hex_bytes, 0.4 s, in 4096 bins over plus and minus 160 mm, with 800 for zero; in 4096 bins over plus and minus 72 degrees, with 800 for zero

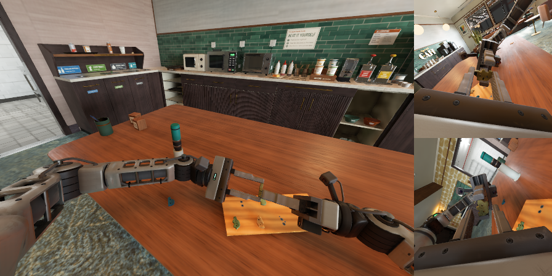R 144 300 233, -93 -2 37, 23 75 62, 39. L 125 294 247, 93 0 -37, -27 67 -69, 34. Base. Head 22 31. Camera 443, 0 51 86, 100 0 0

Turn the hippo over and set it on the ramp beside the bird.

7FF80582D800800800FFF800800800800800800C8E800800800800800
